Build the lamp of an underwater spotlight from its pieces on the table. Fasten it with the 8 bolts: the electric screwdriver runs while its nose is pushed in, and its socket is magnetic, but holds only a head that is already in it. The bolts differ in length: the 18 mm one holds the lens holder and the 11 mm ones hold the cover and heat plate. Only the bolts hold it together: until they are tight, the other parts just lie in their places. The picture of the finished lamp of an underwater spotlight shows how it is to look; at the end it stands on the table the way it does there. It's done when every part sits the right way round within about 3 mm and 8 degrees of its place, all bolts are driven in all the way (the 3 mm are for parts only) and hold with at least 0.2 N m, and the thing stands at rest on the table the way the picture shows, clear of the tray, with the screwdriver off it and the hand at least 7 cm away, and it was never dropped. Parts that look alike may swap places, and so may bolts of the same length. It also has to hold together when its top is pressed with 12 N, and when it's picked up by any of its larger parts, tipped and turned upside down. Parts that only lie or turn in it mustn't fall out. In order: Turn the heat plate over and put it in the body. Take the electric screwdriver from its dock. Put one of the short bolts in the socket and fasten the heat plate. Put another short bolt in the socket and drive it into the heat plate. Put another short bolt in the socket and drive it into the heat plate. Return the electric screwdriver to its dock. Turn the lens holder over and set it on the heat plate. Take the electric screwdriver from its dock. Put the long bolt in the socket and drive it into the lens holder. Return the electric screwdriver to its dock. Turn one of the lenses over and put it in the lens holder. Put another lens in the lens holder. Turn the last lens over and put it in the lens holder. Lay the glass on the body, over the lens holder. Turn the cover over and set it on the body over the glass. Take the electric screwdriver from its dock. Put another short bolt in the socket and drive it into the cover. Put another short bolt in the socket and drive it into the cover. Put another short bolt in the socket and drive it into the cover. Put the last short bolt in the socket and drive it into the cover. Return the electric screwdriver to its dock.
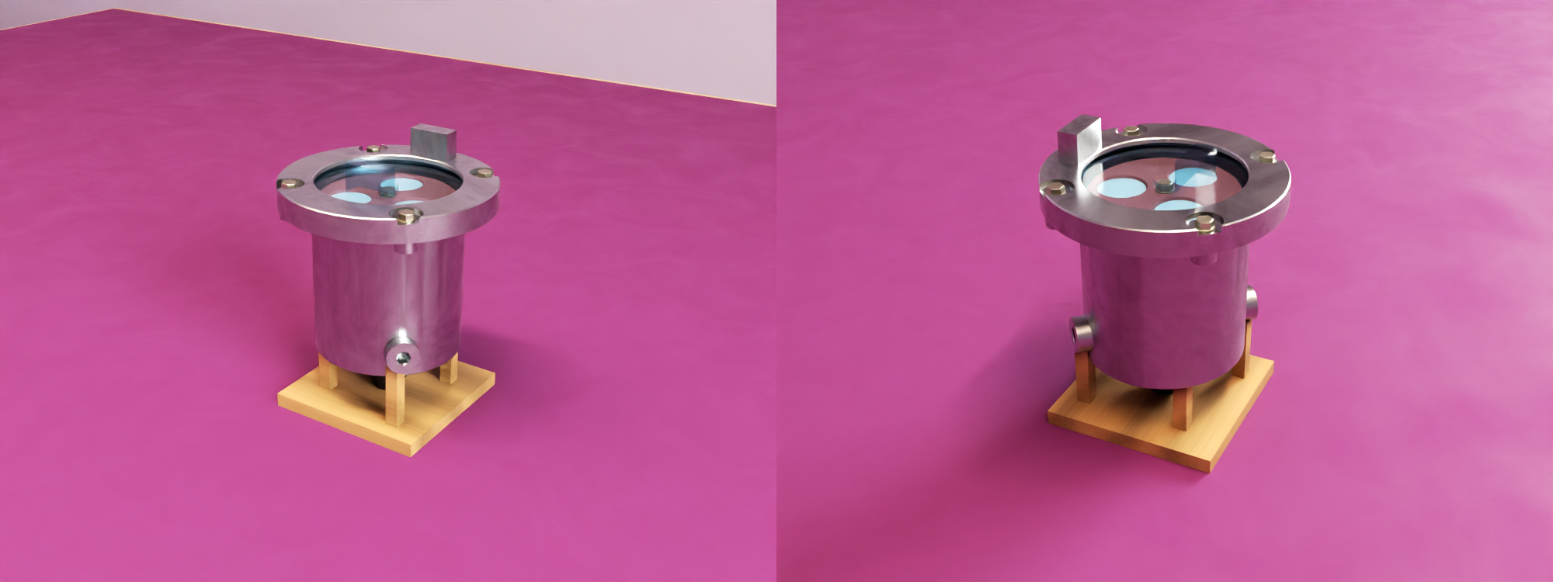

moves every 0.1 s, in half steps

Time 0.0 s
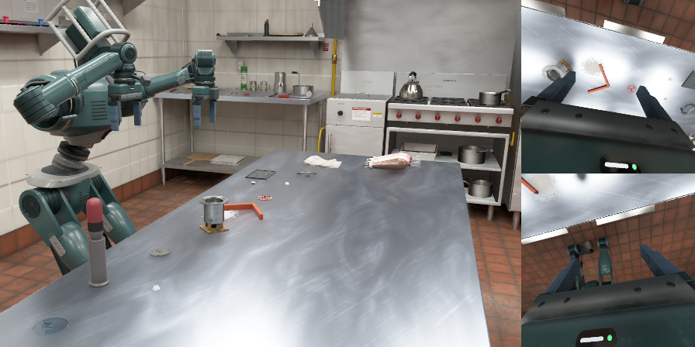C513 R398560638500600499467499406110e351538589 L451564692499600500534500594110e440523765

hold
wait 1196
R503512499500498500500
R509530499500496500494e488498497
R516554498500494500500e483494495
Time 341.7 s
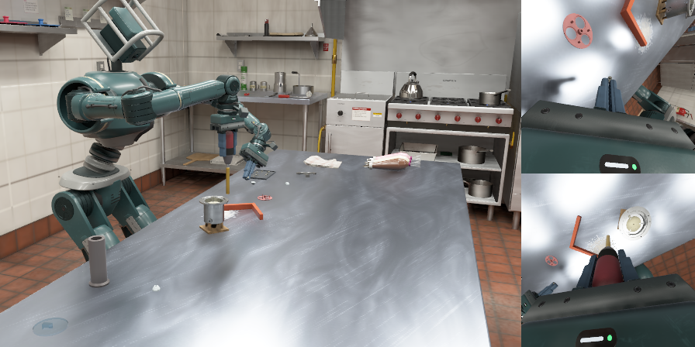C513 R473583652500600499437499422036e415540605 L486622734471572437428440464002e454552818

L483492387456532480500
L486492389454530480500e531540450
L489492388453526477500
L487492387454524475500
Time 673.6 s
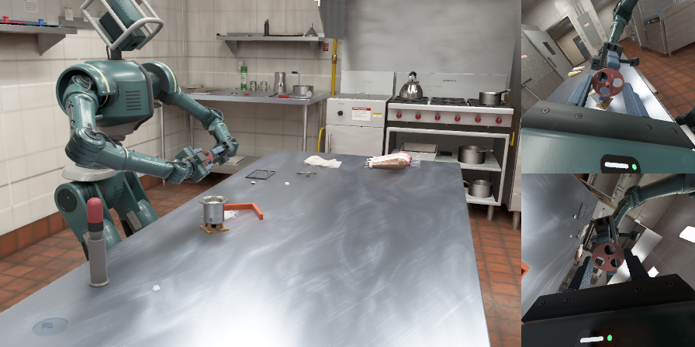C513 R452593688532500595439424521055e381565590 L451592688468500405427564525055e447576809

hold
R500500500500500500493
R500500500500500500504
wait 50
L500500500500500500514
hold
hold
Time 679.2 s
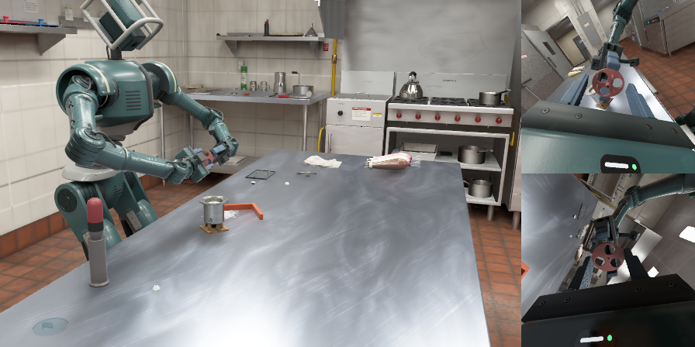C513 R452593688532500595439424521055e381565590 L451592688468500405427564525068e447576809

hold
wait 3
L506500513
R501500498 L512498530
R495500485 L519498555507500499500e495462539
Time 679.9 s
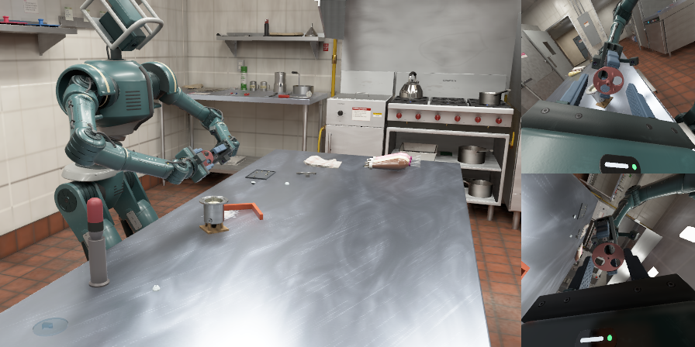C513 R452593688532500595439424521055e381565590 L453592690468500405427564525069e446575811

R492498467497500501500 L523496572517500496500
R496504451483500510500 L526494579536500491500
R504512441463500522500 L525492577556500488500
R514518432447500530500 L527490578566500486500
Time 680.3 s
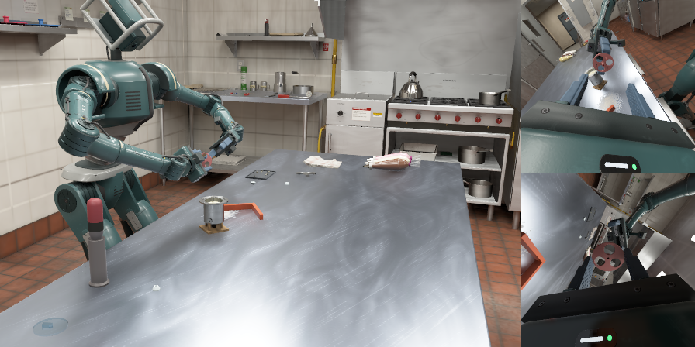C513 R452594679532515594445423531055e379556586 L457591706468525408431560540069e446558822

R518518428438502536500e520382487 L526490579569498484500
R520518424433506538500e526386500 L527488584569496483500
R519518426434508536500 L528486587569494483500e490448513
R522516423432508535500e550390526 L532486588569494483500
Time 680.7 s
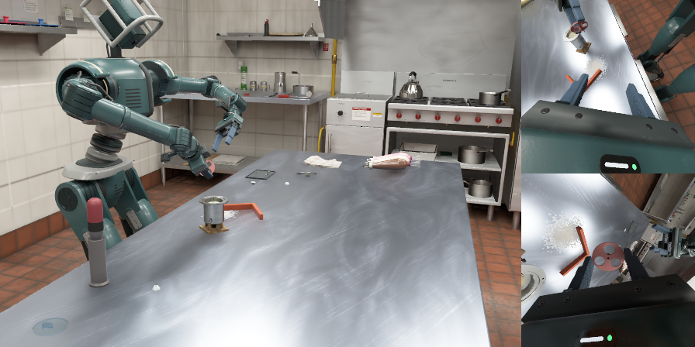C513 R455597665526556579463431562055e384532585 L462589721475564428436545562069e443541828

R519516419432510535500e549412533 L533490591569494483500e508480497
R520510418430512535500e552430538 L535480590568494480500
R519510419432512531500e557454540 L530478585566494479500
R519512419432512529500e559476541 L526482579561494483500
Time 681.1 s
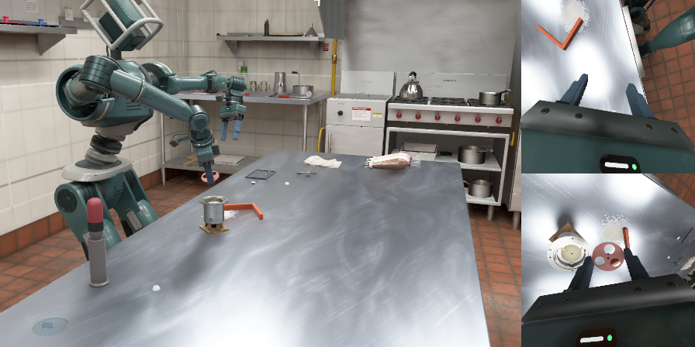C513 R459600648513590541482462591055e395517592 L469586740489593466437519575069e445537827

R518510423436512526500e558494538 L520484564548494487500
R512520444451510519500e548508530 L514488546536496491500
R507536473474504511500 L508492529524500494500
R504542491490500504500 L503496514512500496500
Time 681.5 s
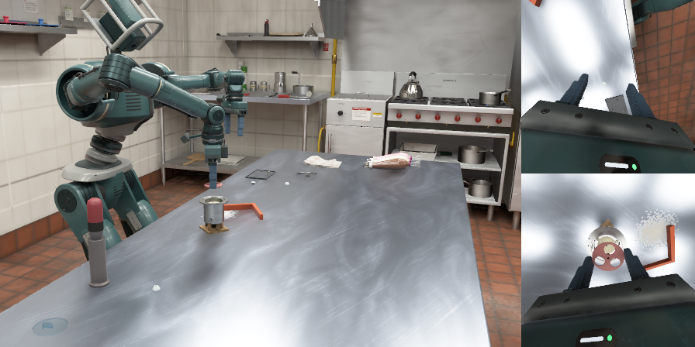C513 R463603634500600502493498600055e404518598 L473583752498600497435501576069e448535824

R501538498497500501500 L501500503
R499524502
hold
hold
